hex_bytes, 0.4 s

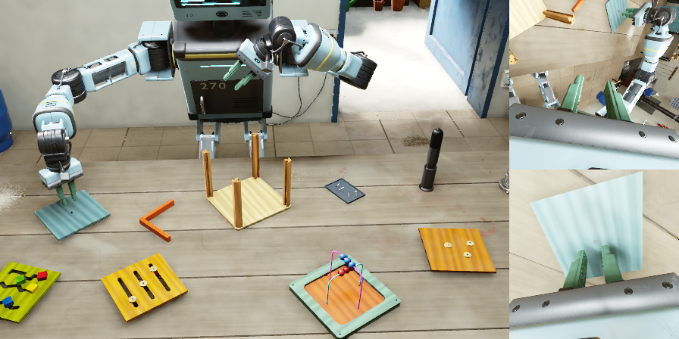R -592 978 1265, 0 100 0, -74 0 -68, 24. L -78 666 1419, -70 72 4, -71 -70 4, 34. Base. Camera 1049, -1 57 82, 100 2 0

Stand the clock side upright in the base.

7FF8078B87FA81280CC92842835821789800806B17800800800
